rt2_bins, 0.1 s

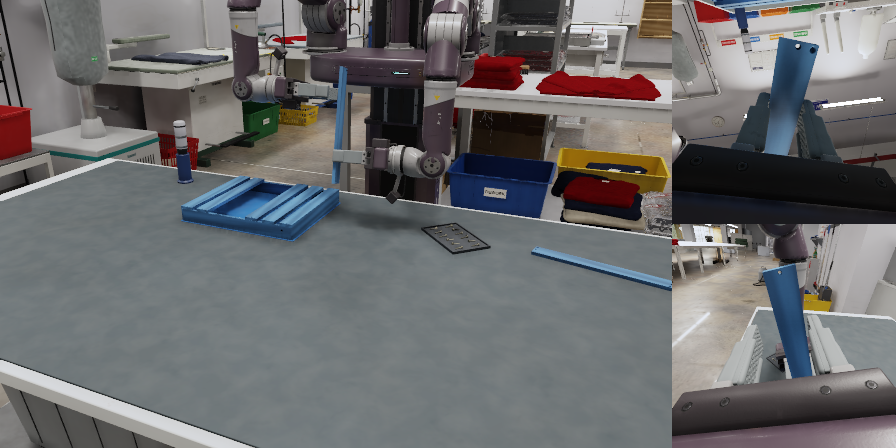R 378 -37 307, 0 100 0, 97 0 26, 50. L 426 14 169, 6 -100 -2, 96 5 28, 32. Base. Camera 1628 515 532, -85 -36 -38, -39 92 0

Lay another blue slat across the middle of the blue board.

0 128 128 128 128 128 128 120 125 127 129 127 130 125 196 128 128 128
